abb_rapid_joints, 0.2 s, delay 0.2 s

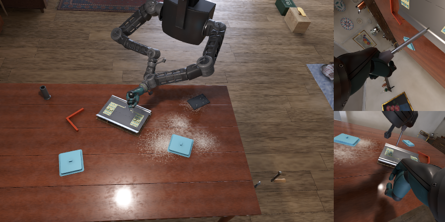R joints 42 38 -72 128 16 -83 90, 420 -26 96, 2 28 -96, 100 -8 0, 2, tips 17 34 107, 18 60 108, 7 43 74, -10 40 66. L joints 85 14 -109 76 -10 -52 22, 754 10 232, 90 43 -6, -43 90 7, 0, tips 36 -63 103, 20 -35 71, 6 -33 70, -9 -31 65. Torso joints 399. Base. Camera 1498 522 1419, -56 -21 -80, -46 89 8
T_ROB_R: MoveAbsJ [41.6,38.2,-72.1,128.3,16.1,-82.5,89.6], vmax, fine, tool0;
T_ROB_R: g_MoveTo 2.4;
T_ROB_R: Set_thumb [17.2,34.1,106.6];
T_ROB_R: Set_index [18.3,59.7,107.9];
T_ROB_R: Set_middle [6.6,43.4,74.4];
T_ROB_R: Set_ring [-9.9,40.3,65.9];
T_ROB_L: MoveAbsJ [84.7,13.9,-109.1,76.1,-10.4,-52.4,21.7], vmax, fine, tool0;
T_ROB_L: g_MoveTo 0.0;
T_ROB_L: Set_thumb [35.8,-62.9,103.0];
T_ROB_L: Set_index [19.5,-35.2,70.6];
T_ROB_L: Set_middle [5.6,-33.4,70.3];
T_ROB_L: Set_ring [-8.9,-30.6,64.8];
Set_torso [399.2];
Set_base [0.0,0.0,0.0];

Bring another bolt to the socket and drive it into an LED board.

T_ROB_R: MoveAbsJ [41.7,38.0,-72.1,128.2,16.0,-82.6,89.6], vmax, fine, tool0;
T_ROB_R: g_MoveTo 2.6;
T_ROB_R: Set_thumb [17.3,33.7,106.9];
T_ROB_R: Set_index [18.3,60.0,108.0];
T_ROB_R: Set_middle [6.6,43.4,74.6];
T_ROB_R: Set_ring [-10.0,40.4,66.1];
T_ROB_L: MoveAbsJ [84.8,14.2,-109.0,76.3,-10.2,-52.1,21.7], vmax, fine, tool0;
T_ROB_L: Set_thumb [34.8,-64.3,101.9];
T_ROB_L: Set_index [21.5,-44.1,56.7];
T_ROB_L: Set_middle [5.2,-46.5,59.6];
T_ROB_L: Set_ring [-10.0,-42.6,52.0];
Set_base [0.0,0.0,-9.5];
